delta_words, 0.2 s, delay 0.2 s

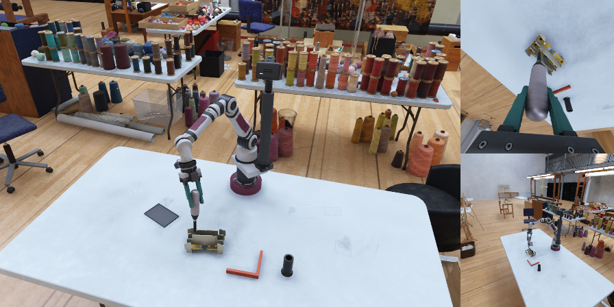R -138 922 1045, 18 92 -34, 81 5 58, 36. Camera 1174, 0 55 84, 100 0 0

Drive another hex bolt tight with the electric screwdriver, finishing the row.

R left 13 up 2 away 25 tipright 4 close 36
